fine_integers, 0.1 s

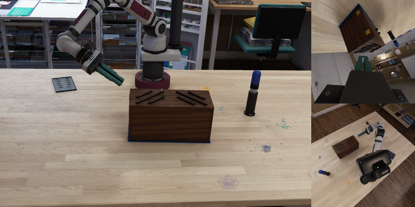R 401 -159 209, 33 81 -48, -70 55 46, 6. Camera 1669 -161 808, -87 9 -48, 8 100 4
40141,-15939,20905,-7065,21373,10139,586

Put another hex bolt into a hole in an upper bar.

43463,-11502,21704,-8973,18428,10142,38
